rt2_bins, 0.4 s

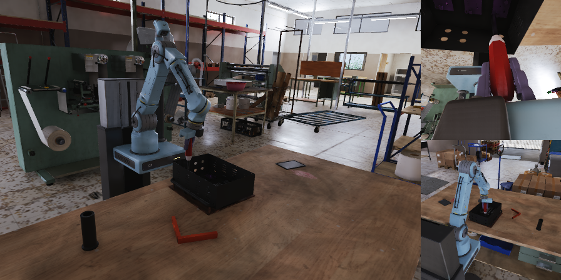R 460 -10 193, -20 -5 -98, 25 -97 0, 27. Base. Camera 1338 -778 559, -67 69 -28, 70 71 4

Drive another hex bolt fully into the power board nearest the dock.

0 128 128 126 128 128 128 254 128 128 128
